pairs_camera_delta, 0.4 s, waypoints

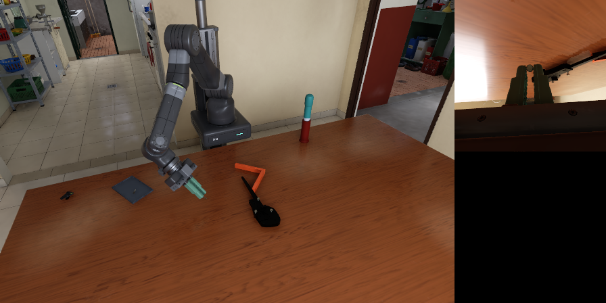R -92 146 948, 68 71 17, 45 -59 68, 8. Base. Camera 703, -4 -84 -55

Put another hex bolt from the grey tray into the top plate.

position x=+77 y=+6 z=-22 rotation rx=+8.2 ry=-23.7 rz=+1.5 grip=-8 | base forward=+0 left=+0 turn_left=+0.0
